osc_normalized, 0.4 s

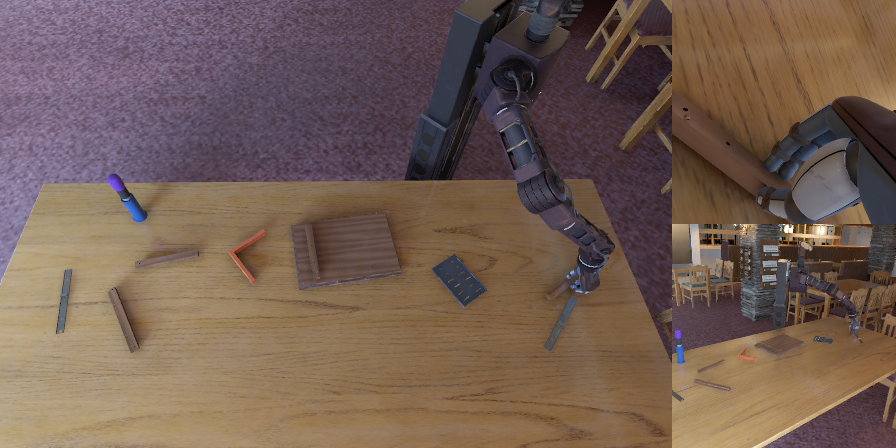R 536 -237 23, -33 7 -94, 92 -19 -33, 12, tips 13 24 104, 20 48 105, 5 50 105, -8 35 51, -18 34 46. Base. Camera 360 -1122 1180, -35 39 -85, 72 69 2

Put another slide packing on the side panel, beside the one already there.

[0.033, -0.008, -0.002, 0.073, 0.379, -0.003, 0.99, 0.000, 0.000, 0.000, 0.000, 0.000, 0.000, 0.000, 0.000, 0.000, 0.000, 0.000, 0.000, 0.000, 0.000, 0.000, 0.000, 0.000, 0.000]
